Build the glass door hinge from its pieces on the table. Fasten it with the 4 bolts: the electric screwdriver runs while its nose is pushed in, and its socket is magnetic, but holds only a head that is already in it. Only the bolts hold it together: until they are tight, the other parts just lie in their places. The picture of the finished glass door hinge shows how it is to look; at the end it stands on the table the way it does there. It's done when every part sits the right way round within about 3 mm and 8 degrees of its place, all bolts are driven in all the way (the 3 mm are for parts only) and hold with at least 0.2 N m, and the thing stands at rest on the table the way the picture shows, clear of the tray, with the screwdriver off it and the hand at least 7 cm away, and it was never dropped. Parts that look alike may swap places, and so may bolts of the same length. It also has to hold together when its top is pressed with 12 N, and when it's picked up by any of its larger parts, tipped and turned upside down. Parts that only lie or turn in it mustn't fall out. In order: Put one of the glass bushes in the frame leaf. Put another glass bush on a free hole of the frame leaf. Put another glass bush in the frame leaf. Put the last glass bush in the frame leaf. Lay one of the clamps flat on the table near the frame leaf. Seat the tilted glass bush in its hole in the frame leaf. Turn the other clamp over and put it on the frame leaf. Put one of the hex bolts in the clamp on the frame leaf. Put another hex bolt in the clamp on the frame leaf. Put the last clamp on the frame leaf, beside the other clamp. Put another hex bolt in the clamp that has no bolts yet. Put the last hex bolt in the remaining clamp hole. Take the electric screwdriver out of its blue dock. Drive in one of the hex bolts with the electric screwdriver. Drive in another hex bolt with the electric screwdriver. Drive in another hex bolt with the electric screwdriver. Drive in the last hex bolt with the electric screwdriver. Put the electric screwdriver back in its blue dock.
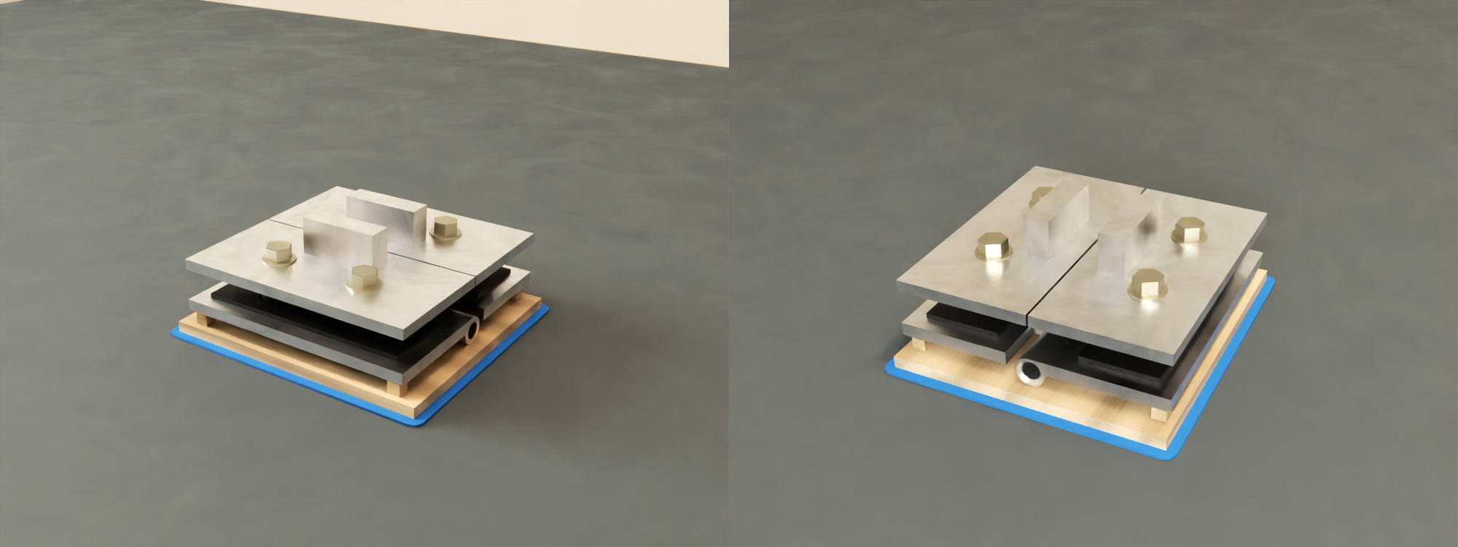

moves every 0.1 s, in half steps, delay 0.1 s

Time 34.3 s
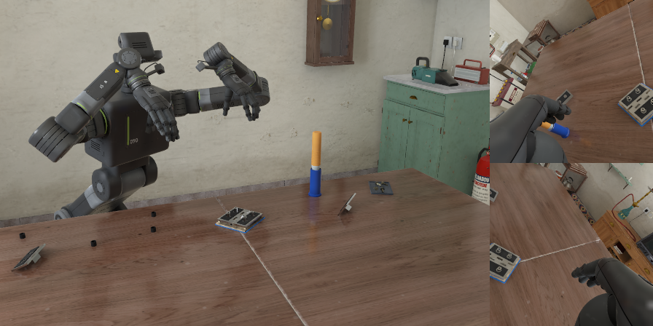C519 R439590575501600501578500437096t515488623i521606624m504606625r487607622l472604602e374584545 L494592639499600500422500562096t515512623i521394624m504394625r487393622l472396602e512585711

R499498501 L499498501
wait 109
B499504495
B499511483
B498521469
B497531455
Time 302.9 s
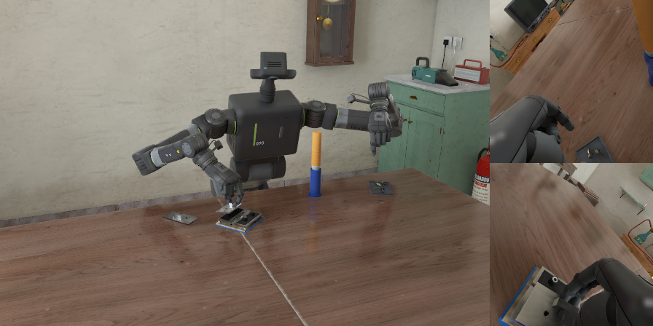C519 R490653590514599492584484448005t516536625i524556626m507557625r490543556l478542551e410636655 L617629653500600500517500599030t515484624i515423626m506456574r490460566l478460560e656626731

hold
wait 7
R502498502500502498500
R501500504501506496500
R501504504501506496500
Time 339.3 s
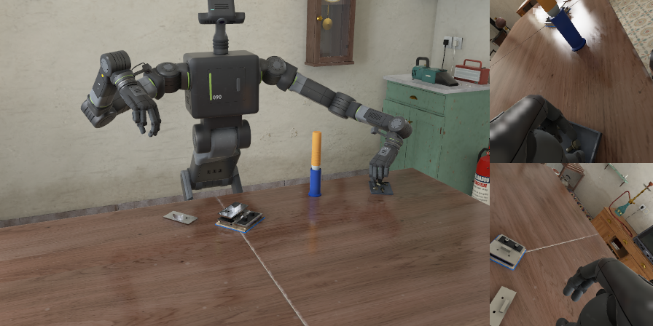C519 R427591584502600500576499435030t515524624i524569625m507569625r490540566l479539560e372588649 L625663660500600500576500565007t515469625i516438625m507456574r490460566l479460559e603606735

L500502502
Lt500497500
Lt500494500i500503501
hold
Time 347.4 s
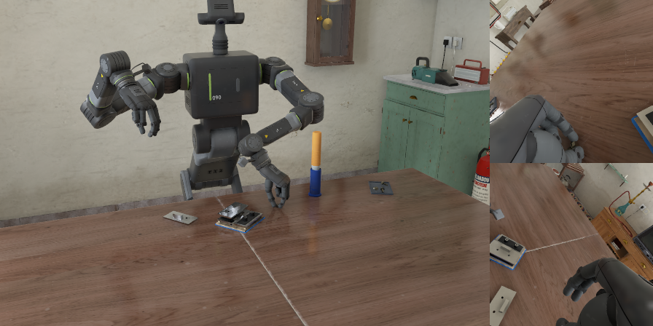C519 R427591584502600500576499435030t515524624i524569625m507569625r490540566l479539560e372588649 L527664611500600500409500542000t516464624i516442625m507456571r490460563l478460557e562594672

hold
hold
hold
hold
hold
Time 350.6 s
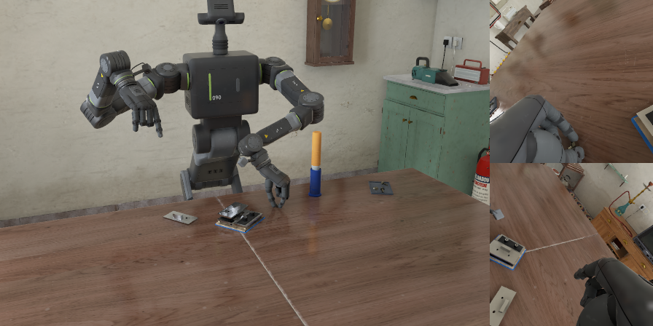C519 R427591584502600500576499435071t515489623i515606624m506544576r490540566l479539560e372588649 L527664611500600500409500542000t516464625i516442625m507456571r490460563l478460557e562594672

Rm500500499
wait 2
Lt500499500i500501500
L499500504t500501500i500499500
Lt500501500i500499500
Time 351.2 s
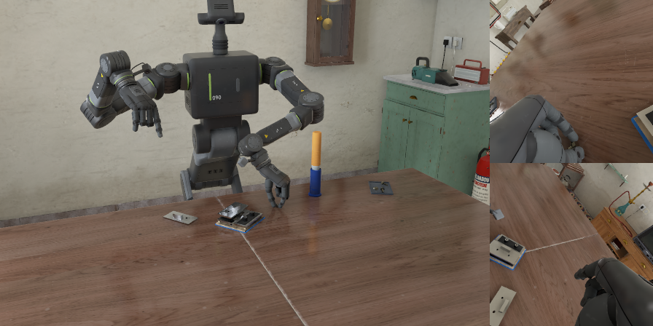C519 R427591584502600500576499435072t515488623i515606624m506544575r490540566l479539560e372588649 L527664611500600500409500542001t515465625i516441625m507456571r490460563l478460557e562594672

Lt500502500i500498500
Lt500503500i500498500
Lt500504500i499497500
Lt500505500i499497500
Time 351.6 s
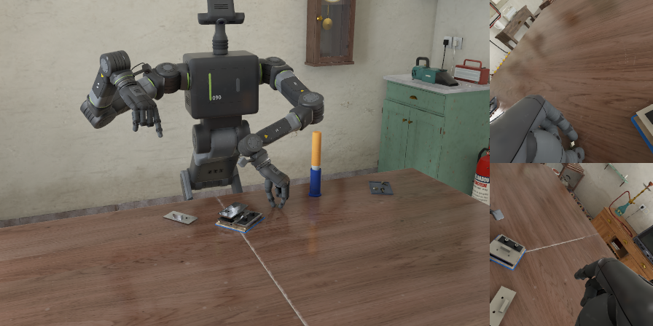C519 R427591584502600500576499435072t515488623i515606624m506544575r490540566l479539560e372588649 L526664612500600500409500542003t516465625i516439625m507456571r490460563l478460557e562594672

hold
Lt500503500i500499500
Lt500502500
hold
L500498500i500499500
L500496500
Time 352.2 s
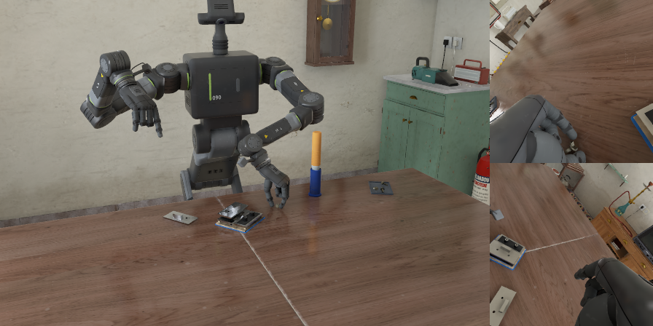C519 R427591584502600500576499435072t515488623i515606624m506544575r490540566l479539560e372588649 L526664612500600500409500542008t515470624i515438625m507456571r490460563l478460557e562594672

L500492500
L500482500i500501500m500500501r500500501l500500501
L502474500t500499500i500501500m500500502r500500502l500500502
L504460503500502502500
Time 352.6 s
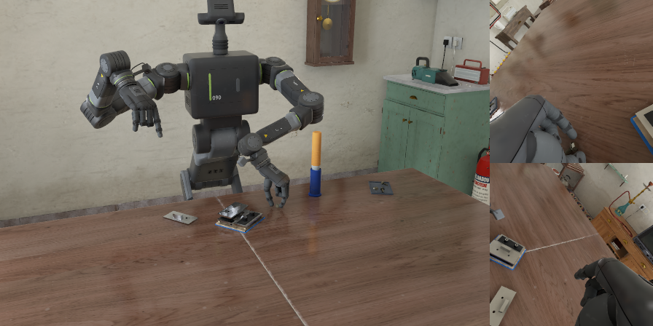C519 R427591584502600500576499435072t515488623i515606624m506544575r490540566l479539560e372588649 L526662611500600500409500542009t515471625i516437625m507456571r490460563l478460557e562593672

L507448505500504502500t500501500i500498500m500500502r500500502
L513430508500506500500t500506500i500493500l501500501
L519416511500508500500m499500502
L522404514500512500500t500504500
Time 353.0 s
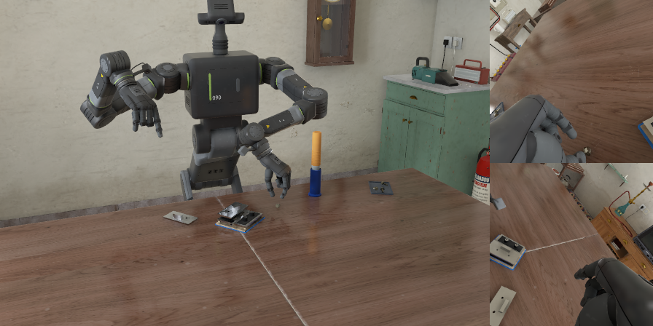C519 R427591584502600500576499435072t515488623i515606624m506544575r490540566l479539560e372588649 L527653612499600500410500544011t515472625i516435625m507456573r490460565l478460559e566589672

L526398516500514500500m500500501e544440515
L528394514500514500500
L524392512500512500500i499500500
L523392512502514500500e530440517
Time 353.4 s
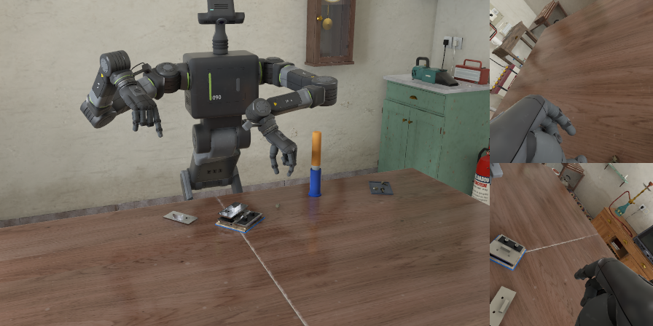C519 R427591584502600500576499435072t515488623i515606624m506544575r490540566l479539560e372588649 L533630615500600499415500553017t515476625i516431625m506456575r490460566l479460559e577575676

L520392513500514500500e526422518
L520390513500514500500e525414522
L522388514500514500500
L530394513502516500500
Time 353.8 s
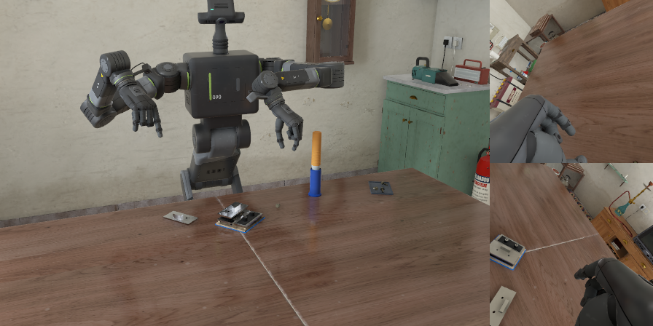C519 R427591584502600500576499435072t515488623i515606624m506544575r490540566l479539560e372588649 L537608617500600499421500561017t515476625i515431625m507456575r490460566l479460559e582559681

L536404518500520500500
L549426526500526500500
L561446536500534500500e560482570
L576468542500544500500
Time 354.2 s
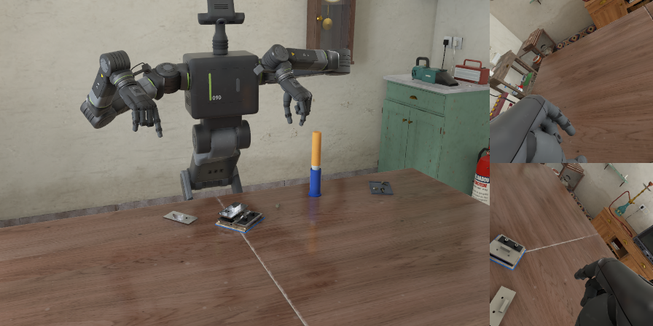C519 R427591584502600500576499435072t515488623i515606624m506544575r490540566l479539560e372588649 L545590621500600500432500573017t515476625i515431625m507456575r490460566l479460559e592553691

L590484544500552500500
L598498547502556500500
L602498550500556502500
L602498550500558502500
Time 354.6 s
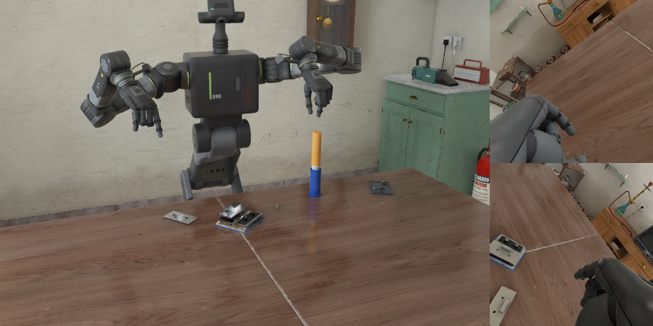C519 R427591584502600500576499435072t515488623i515606624m506544575r490540566l479539560e372588649 L561587629500600500459499591017t515476625i515431625m507456575r490460566l479460559e604557709

L600500550500558500500
L592504545500552500500
L583514541500546500500
L564530532498536500500
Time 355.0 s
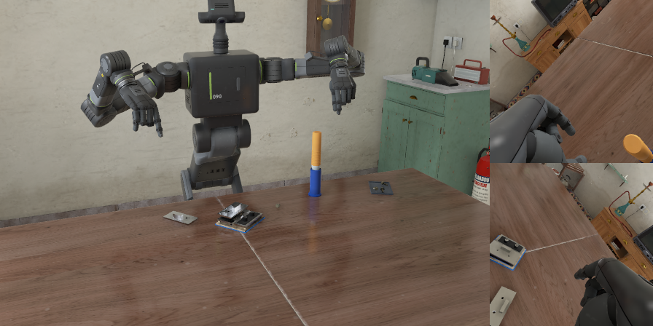C519 R427591584502600500576499435072t515488623i515606624m506544575r490540566l479539560e372588649 L583588639499600500501500600017t515476625i515431625m507456575r490460566l479460559e612564735

L545546523498526500500
L524562514500514498500
L511572506
L504578503
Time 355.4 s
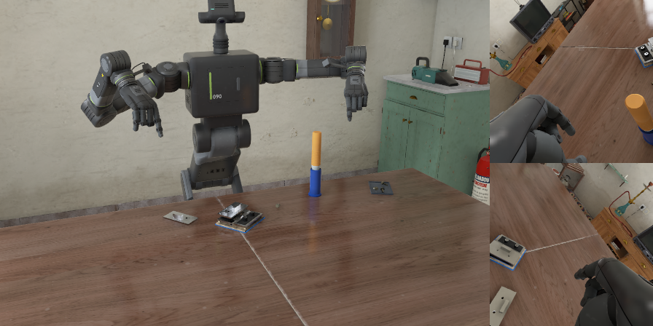C519 R427591584502600500576499435072t515488623i515606624m506544575r490540566l479539560e372588649 L591597643499600500516500599017t515476625i515431625m507456575r490460566l479460559e613567741

L502580502500500500500
L499580504
L499580504
L497574504
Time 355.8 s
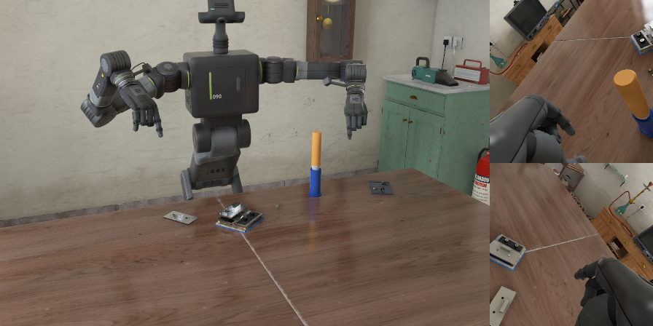C519 R427591584502600500576499435072t515488623i515606624m506544575r490540566l479539560e372588649 L592613644500600500517500599017t515476625i515431625m507456575r490460566l479460559e613571743

L498564502
L496548499
L498534500
L498516500
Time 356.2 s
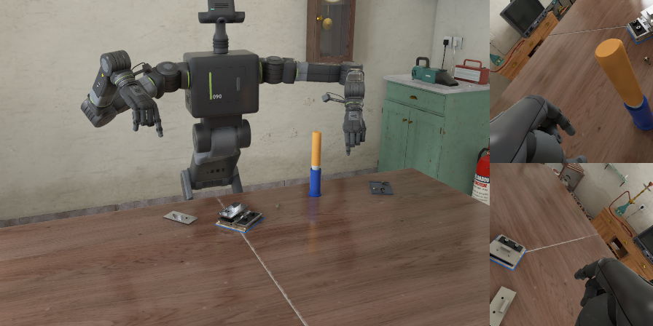C519 R427591584502600500576499435072t515488623i515606624m506544575r490540566l479539560e372588649 L592627644500600501517500599017t515476625i515431625m507456575r490460566l479460559e612574743

hold
L500498502
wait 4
Ri500499500
R506502503t500506501i500494502
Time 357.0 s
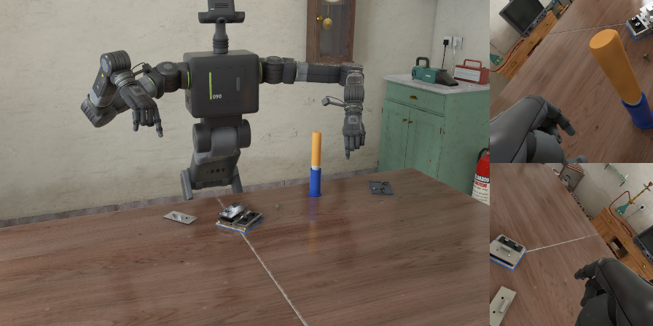C519 R427591584502600500576499435072t515488623i515606624m506544575r490540566l479539560e372588649 L591630644500600500517500599017t515476625i515431625m507456575r490460566l479460559e612575743

R513508506t500511502i500489502
R530520513500498500500t500512501i500485501
R548530519500496500500t500512500i500488500
R567542524500494500500t500510500i500490500
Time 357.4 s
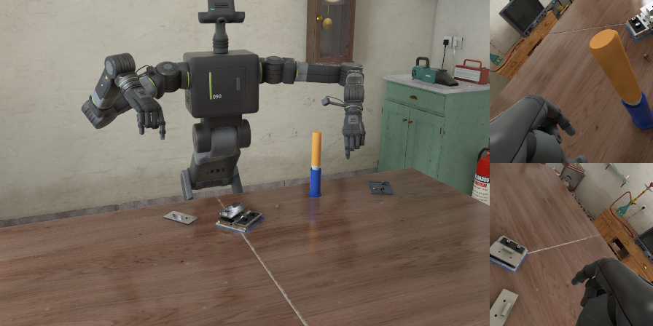C519 R433595586502600500577499436050t515501625i515590625m506544575r490540566l479539560e373590649 L591629644500600500517500599017t515476625i515431625m507456575r490460566l479460559e612575743

R581548527500494500500t500511500i500489500
R589554526500492500500t500512500i500488500
R590556522500492500500t500510500i500489500
R592554522500492500500t500509500i500488500
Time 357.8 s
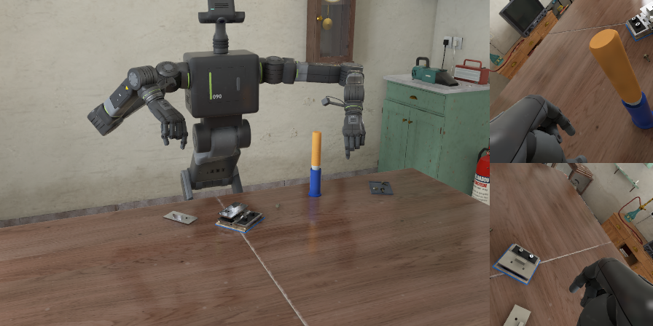C519 R451606591501600501580499440030t515515625i515576626m506544575r490540566l479539560e380597646 L591630644500600500517500599017t515476625i515431625m507456575r490460566l479460559e612575743

R592550522500494498500t500509500i500487500
R589550524500494498500t500509500i500494500
R589556528500492500500t500511500i500494500
R589558530500492500500t500504499i500493499m500500499r500500499
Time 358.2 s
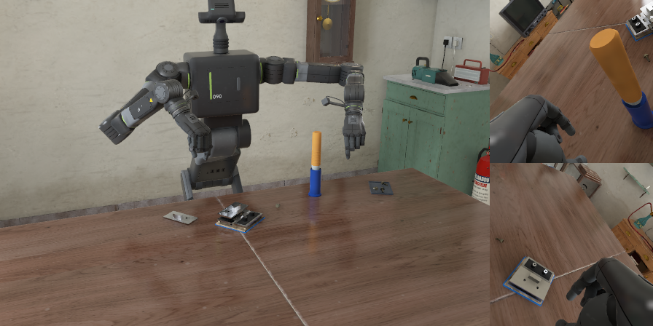C519 R470617596501600501583500444014t515526625i515566626m506544575r490540566l479539560e390604643 L592630644500600500517500599017t515476625i515431625m507456575r490460566l479460559e612575743

R590558530500494500500t501513496i502483495m500500497r500500497l500501498
R591556528498494500500t502521493i504477491l501500497
R590554530498492500500t502516495i503485494m500500497r500500497l501501497
R590552530498492498500t501506498i501496498m500500497r500500497l501501497
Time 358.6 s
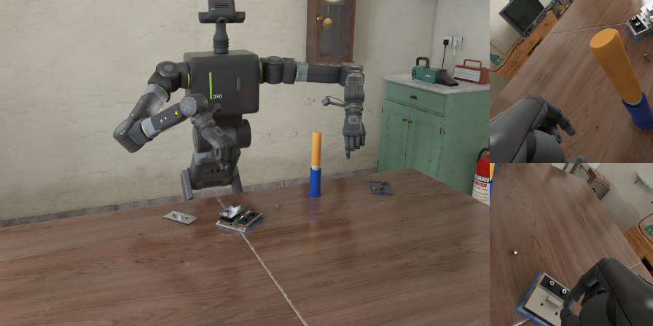C519 R486628601501600501585500448000t516539621i518549621m506544572r490540564l479539557e400609642 L592630644500600500517500599017t515476625i515431625m507456575r490460566l479460559e612575743

R591552526500494498500t499492503i497514504m500500502r500500502l500500502
R589552524500494498500m500500502r500501503l500500502
R585550523500494500500
R580546522498494500500m500500502r500500502l500500502
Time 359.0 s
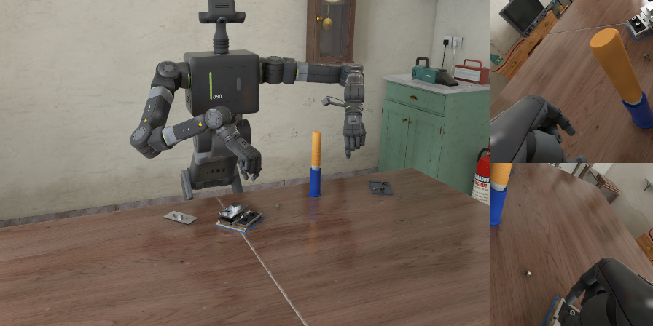C519 R508640607501600502588500453006t515532624i515562625m506544573r490541565l479540558e417616643 L592630644500600500517500599017t515476625i515431625m507456575r490460566l479460559e612575743

R576544522498494500500
R566540518498494498500
R554534514
R539526512500498498500
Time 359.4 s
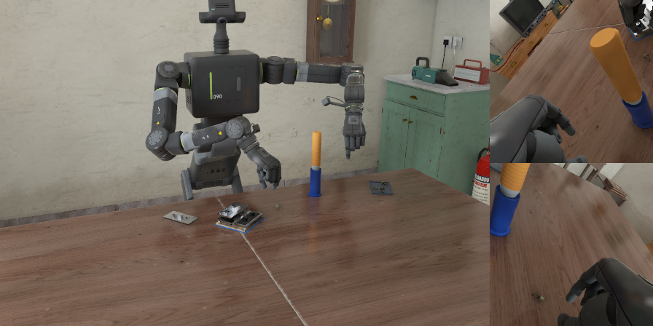C519 R522649610501600501590499456008t515531624i515563625m506544574r490540566l479539560e429619644 L592630644500600500517500599017t515476625i515431625m507456575r490460566l479460559e612575743

R525516508500498500500
R512506502
R504500501
hold
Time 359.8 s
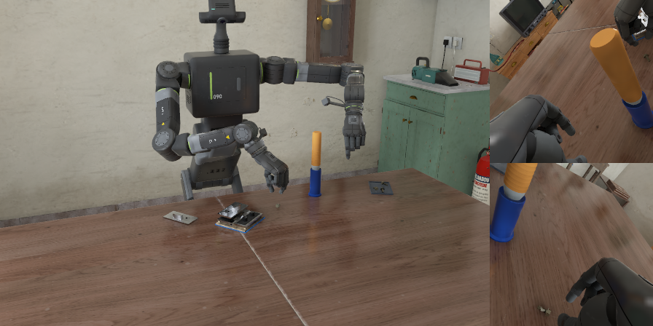C519 R526652611501600501590500457008t515531624i515563625m506544574r490540566l479539560e432619645 L592630644500600500517500599017t515476625i515431625m507456575r490460566l479460559e612575743

hold
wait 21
R500504502
R500512502500502500500
R502522502
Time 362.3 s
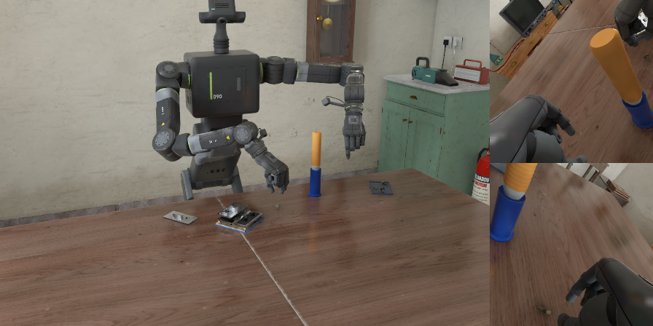C519 R526653611501600501590500456008t515531624i515563625m506544574r490540566l479539560e432620646 L592630644500600500517500599017t515476625i515431625m507456575r490460566l479460559e612575743

R503530505500504500500
R503534505
R499536504500504498500
R498528502
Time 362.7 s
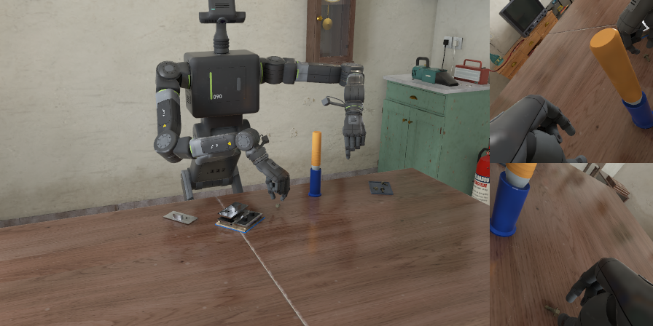C519 R527659612501600502589500455008t515531624i515563625m506544574r490540566l479539560e433622647 L592630644500600500517500599017t515476625i515431625m507456575r490460566l479460559e612575743

R495524503498502500500e496510501
R498518502 Le500494498
R498514502
R498506500
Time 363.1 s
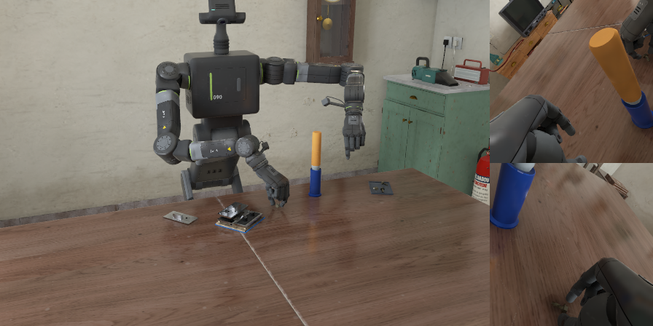C519 R527664612501600501589499454008t515531624i515563625m506544574r490540566l479539560e432624648 L592630644500600500517500599017t515476625i515431625m507456575r490460566l479460559e612575743

R498508502
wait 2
Rt500504500i500498500
Rt500505500i500497500
Rt500506500i500496500
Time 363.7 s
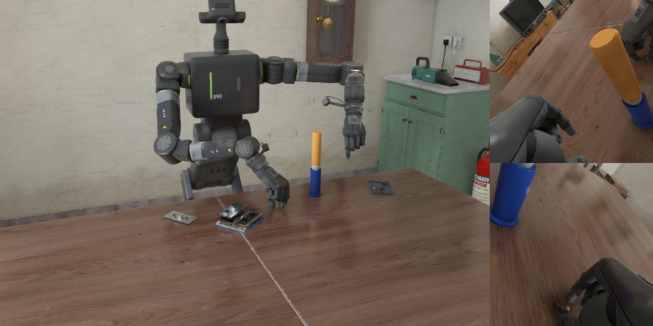C519 R527665612501600501589499454008t515531624i515563625m506544574r490540566l479539560e432624649 L592630644500600500517500599017t515476625i515431625m507456575r490460566l479460559e612574743

Rt500507499i500496500
R498500500t500508499i500496500
Rt500504499i500501500
Rt501505499i501498499m500500499r500500499l500500499
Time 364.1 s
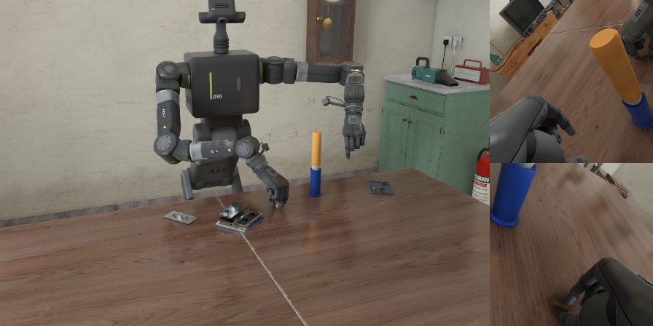C519 R527665612501600501589499454003t515533625i516559626m506544574r490540566l479539560e432624649 L592630644500600500517500599017t515476625i515431625m507456575r490460566l479460559e612574743

Rm500500498r500500498l500500498
Ri501496499m500500497r500500497
Rm500500497l500500498
hold
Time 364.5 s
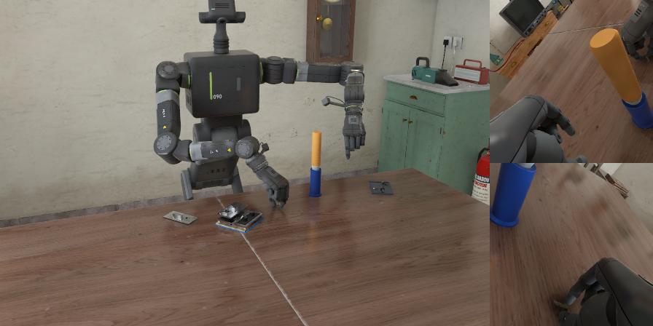C519 R527665612501600501589499454002t515534625i516559625m506544572r490540564l479539558e432624649 L592630644500600500517500599017t515476625i515431625m507456575r490460566l479460559e612574743

Rt501505499
Rr500501499
Ri500498500
hold
Ri500497499
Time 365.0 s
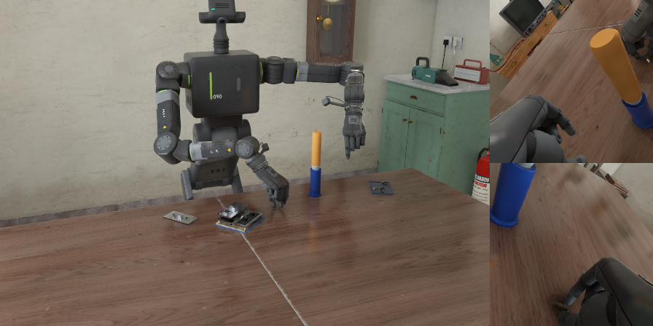C519 R527665612501600501589499454002t515534625i516559626m507544571r490541562l478539557e432624649 L592630644500600500517500599017t515476625i515431625m507456575r490460566l479460559e612574743

hold
R498498502
R498494502
R498488500
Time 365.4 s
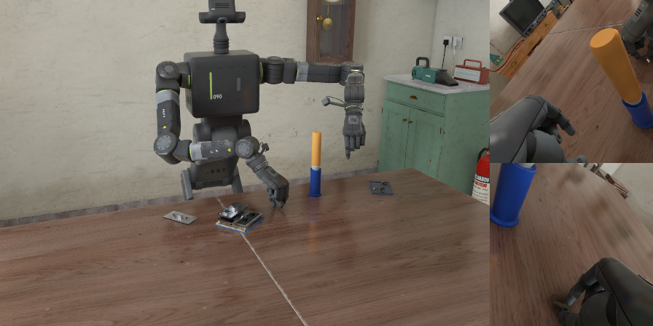C519 R527665612501600501589499454001t515535625i516558625m507544571r490541562l478539557e432624649 L592630644500600500517500599017t515476625i515431625m507456575r490460566l479460559e612574743

R498478500
R498472502496498501500
R497470504491496505500
R499476504483494507500
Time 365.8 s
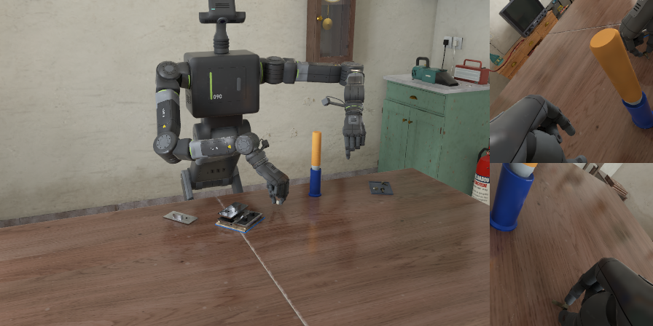C519 R527660612500600498589499455001t515535625i516559625m507544571r490541562l478539557e432623648 L592630644500600500517500599017t515476625i515431625m507456575r490460566l479460559e612574743

R501480504476492510500
R499488504467490515500
R499494504461488518500
R499498506457486518500
